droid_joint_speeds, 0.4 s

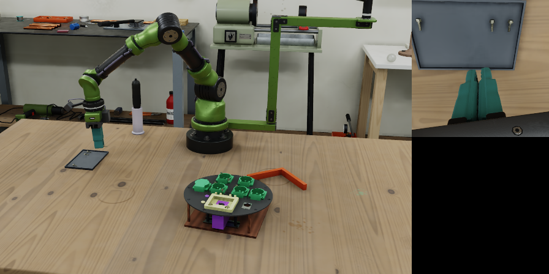R joints 24 39 -51 108 20 65 151, 182 -348 816, -2 6 -100, -99 -16 1, 6. Camera 1726 242 1466, -92 -14 -36, -15 99 1

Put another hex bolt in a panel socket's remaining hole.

[-0.20, -0.09, 0.26, -0.14, -0.39, 0.38, -0.39, 0.85]
